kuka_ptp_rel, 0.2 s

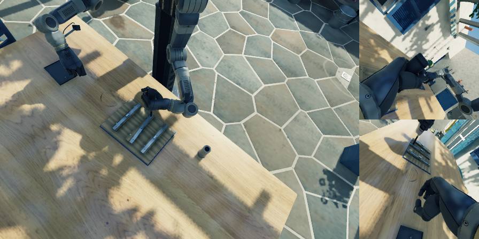R joints 51 28 -68 85 60 -80 -66, 432 -117 94, 0 0 -100, 14 99 0, 2, tips 18 35 107, 19 59 108, 6 44 74, -10 40 66, -21 39 60. L joints 52 -1 2 75 92 -114 -18, 330 216 202, -9 -99 6, -99 8 -13, 0, tips 36 -63 103, 20 -35 72, 6 -34 71, -9 -29 67, -21 -28 66. Torso joints 660. Base. Camera 662 555 907, -42 -15 -89, -63 76 17

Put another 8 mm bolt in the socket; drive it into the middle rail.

R: GRIP(1.4)
L: PTP_REL {A1 0.02, A2 -0.07, A3 0.05, A4 -0.05, A5 -0.12, A6 -0.04, A7 -0.12}
